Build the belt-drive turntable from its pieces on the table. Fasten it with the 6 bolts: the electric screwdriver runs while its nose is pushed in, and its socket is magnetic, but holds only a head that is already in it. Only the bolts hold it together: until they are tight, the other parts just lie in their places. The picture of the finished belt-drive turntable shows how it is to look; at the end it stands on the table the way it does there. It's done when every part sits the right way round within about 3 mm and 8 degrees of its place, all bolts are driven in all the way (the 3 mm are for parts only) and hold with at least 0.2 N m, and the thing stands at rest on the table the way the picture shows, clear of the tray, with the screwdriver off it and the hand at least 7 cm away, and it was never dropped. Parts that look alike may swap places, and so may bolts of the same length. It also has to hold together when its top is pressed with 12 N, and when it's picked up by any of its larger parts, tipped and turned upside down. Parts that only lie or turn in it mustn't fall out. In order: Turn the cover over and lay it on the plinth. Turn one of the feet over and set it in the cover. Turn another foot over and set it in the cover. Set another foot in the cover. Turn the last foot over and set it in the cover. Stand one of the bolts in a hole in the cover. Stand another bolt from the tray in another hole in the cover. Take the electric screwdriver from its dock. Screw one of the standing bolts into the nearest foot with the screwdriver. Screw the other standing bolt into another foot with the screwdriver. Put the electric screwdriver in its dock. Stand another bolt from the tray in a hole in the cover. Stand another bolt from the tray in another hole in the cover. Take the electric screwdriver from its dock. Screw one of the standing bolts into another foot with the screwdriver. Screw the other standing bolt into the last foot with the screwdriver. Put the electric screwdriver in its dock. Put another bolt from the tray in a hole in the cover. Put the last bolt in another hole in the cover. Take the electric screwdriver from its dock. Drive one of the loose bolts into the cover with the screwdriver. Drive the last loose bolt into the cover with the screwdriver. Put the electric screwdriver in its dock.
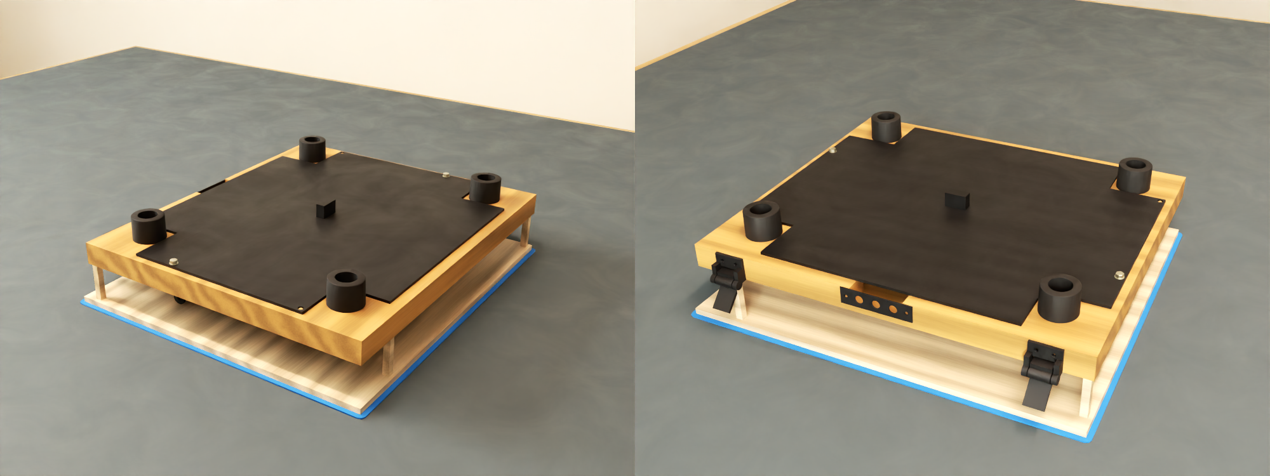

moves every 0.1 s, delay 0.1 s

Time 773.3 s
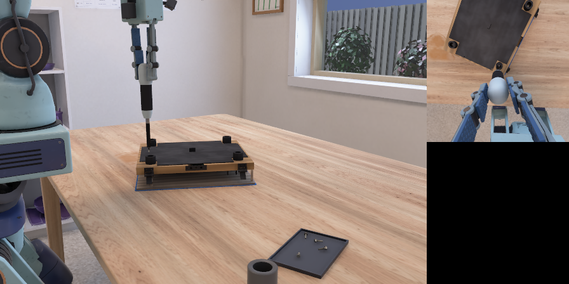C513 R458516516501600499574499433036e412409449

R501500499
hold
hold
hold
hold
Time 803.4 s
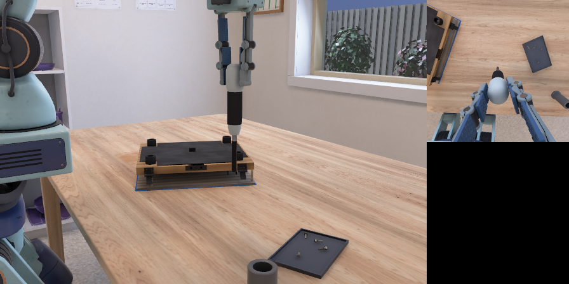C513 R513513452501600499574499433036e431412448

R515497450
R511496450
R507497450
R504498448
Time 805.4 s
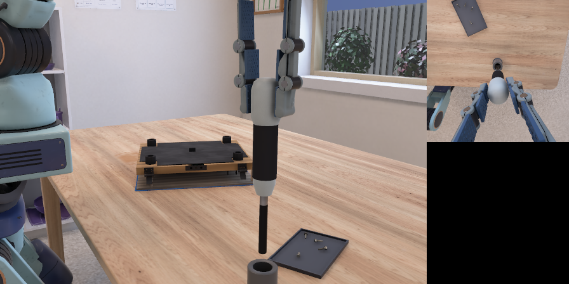C513 R517513369501600499574498433036e453423426

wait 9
R500502501
R500508501
R500515500
R499521499
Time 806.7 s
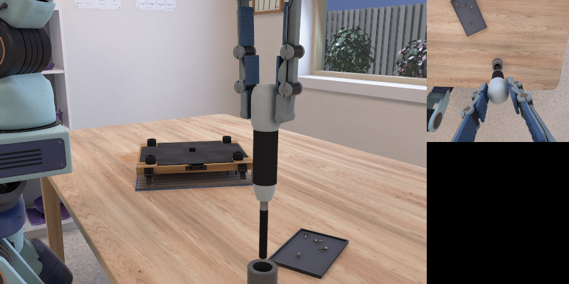C513 R517515369501600498574498433036e454423426

R500525499
R500528501
R500528501
R499525501
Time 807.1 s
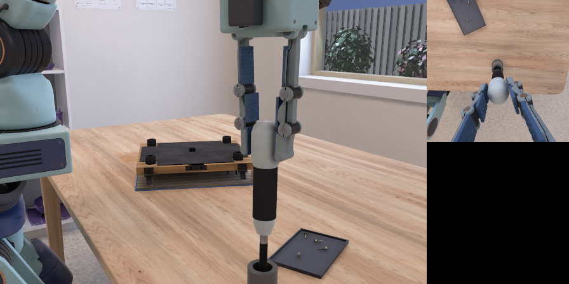C513 R517527369501600499574498433036e456425425

R500519500
R500515500
R500509499
R500503500
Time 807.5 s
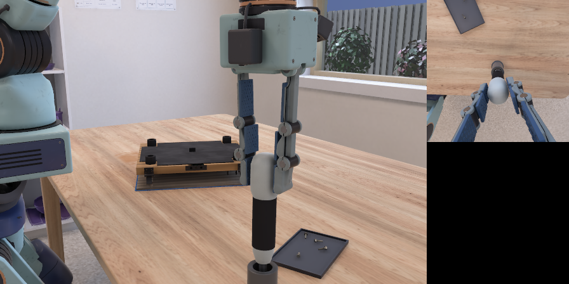C513 R517536369501600499574499433036e459428423

hold
hold
R500499500
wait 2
R500500500
R500502500
R500502500
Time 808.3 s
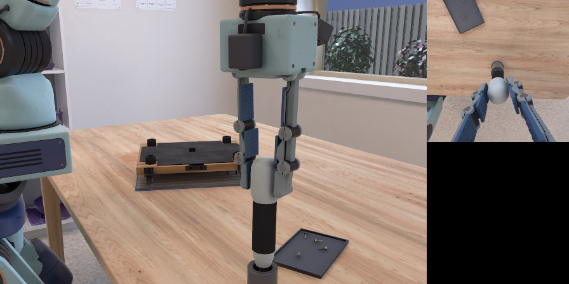C513 R517536368501600498574498433036e460428423

R499502500
R499502500
R499502500
R500502500
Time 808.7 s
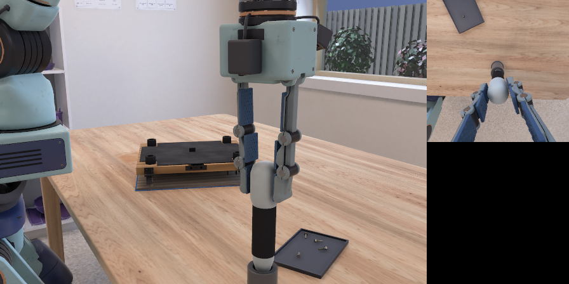C513 R517538368501600498574498433036e460428423

R500502500
R500501500
hold
R500500500
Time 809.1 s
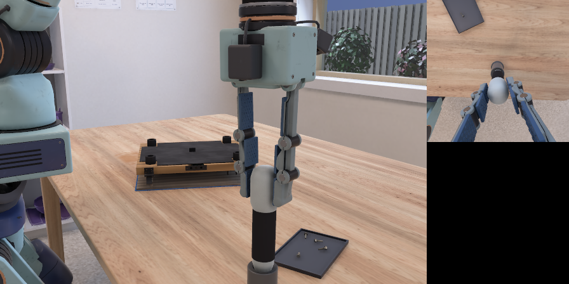C513 R517539368501600499574498433036e461429422

hold
R500500500
hold
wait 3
R500500500500500500518
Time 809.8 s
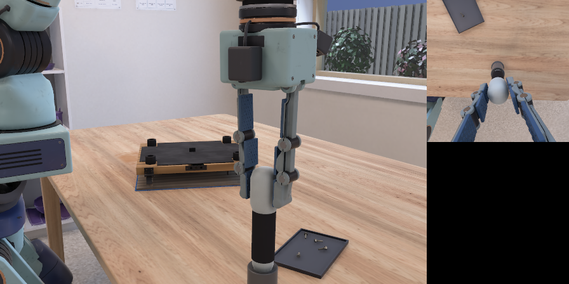C513 R517540369501600499574499433036e461429422

hold
hold
hold
hold
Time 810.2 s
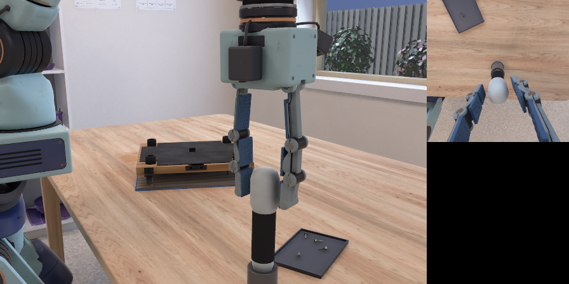C513 R517539368501600499574499433054e461429422

hold
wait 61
R500492500
R500483500
R499476500
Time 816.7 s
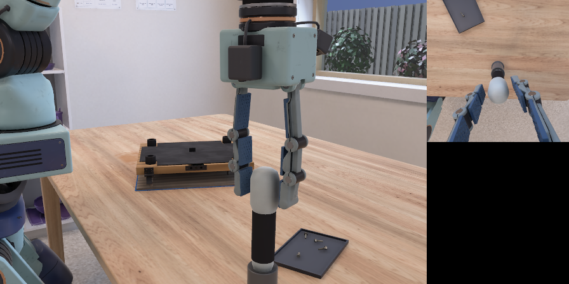C513 R517538368501600499574499433054e461429423

R499474499
R501477501
R503484505500499500500
R506492511500497500500
